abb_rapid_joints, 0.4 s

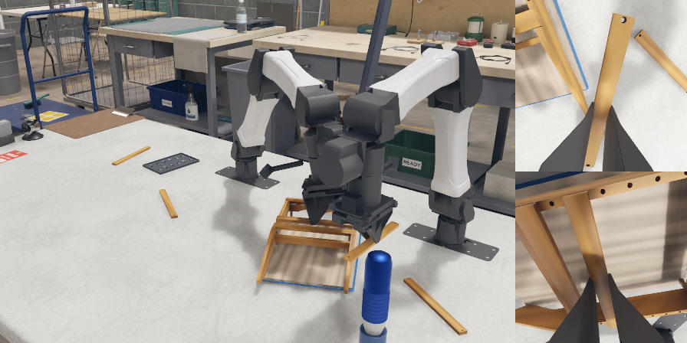R joints 61 35 68 69 80 -54, 272 75 73, -9 19 -98, -90 -43 0, 16. L joints 9 11 93 76 90 7, 335 250 118, 1 0 -100, 4 100 0, 15. Camera 1151 657 618, -71 -59 -38, -64 77 -2
T_ROB_R: MoveAbsJ [61.4,35.2,68.2,69.3,80.5,-53.7], vmax, fine, tool0;
T_ROB_R: g_MoveTo 15.8;
T_ROB_L: MoveAbsJ [9.1,10.9,93.3,75.5,90.0,7.0], vmax, fine, tool0;
T_ROB_L: g_MoveTo 15.2;

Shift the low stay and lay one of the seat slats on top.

T_ROB_R: MoveAbsJ [61.4,35.1,69.2,68.4,80.5,-53.8], vmax, fine, tool0;
T_ROB_R: g_MoveTo 5.8;
T_ROB_L: MoveAbsJ [9.1,10.9,93.2,75.5,90.0,7.0], vmax, fine, tool0;
T_ROB_L: g_MoveTo 5.2;
